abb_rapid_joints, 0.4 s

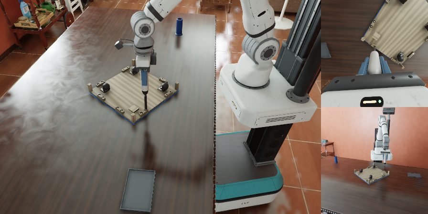R joints -5 20 111 0 48 16, 537 42 187, 1 0 -100, -19 -98 0, 30. Torso joints 455. Base. Camera 612 829 776, -13 -72 -68, -99 17 0
MoveAbsJ [-5.1,20.5,111.0,-0.2,48.4,16.1], vmax, fine, tool0;
g_MoveTo 29.9;
Set_torso [455.0];
Set_base [0.0,0.0,0.0];

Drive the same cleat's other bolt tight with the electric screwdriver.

MoveAbsJ [-5.1,20.7,111.0,-0.3,48.1,16.1], vmax, fine, tool0;
g_MoveTo 0.0;
